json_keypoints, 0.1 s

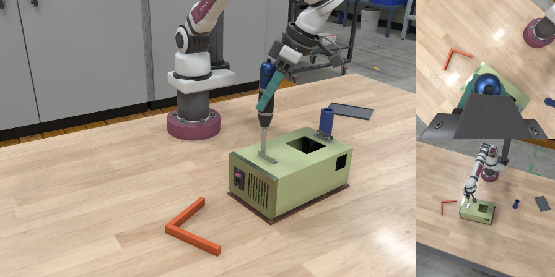R 424 -48 247, -32 -26 -91, -64 77 1, 33. Camera 1120 -579 583, -78 44 -44, 49 87 0
{"arm": {"points": [462.7, -16.6, 355.5, 440.8, -68.8, 246.4, 406.5, -27.9, 246.7]}}

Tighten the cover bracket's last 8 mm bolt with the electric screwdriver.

{"arm": {"points": [462.6, -17.0, 351.3, 430.0, -56.7, 242.4, 417.0, -41.1, 242.5]}}
